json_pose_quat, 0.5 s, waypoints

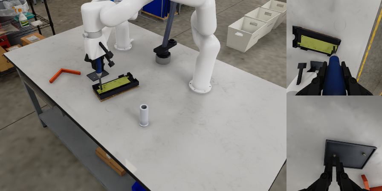R 369 -188 35, 1 -13 -99, 100 8 0, 8. L 501 -6 211, 2 -1 -100, 100 7 1, 34. Camera 1011 800 818, -54 -52 -66, -70 72 0
{"right": {"position": [0.369, -0.188, 0.035], "rotation": [0.049, 0.676, 0.734, -0.045], "gripper": 0.008}, "left": {"position": [0.501, -0.006, 0.211], "rotation": [0.008, 0.683, 0.730, 0.002], "gripper": 0.034}}

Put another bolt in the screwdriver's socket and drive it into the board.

{"right": {"position": [0.369, -0.188, 0.027], "rotation": [0.049, 0.676, 0.734, -0.044], "gripper": 0.009}, "left": {"position": [0.501, -0.006, 0.212], "gripper": 0.000}}
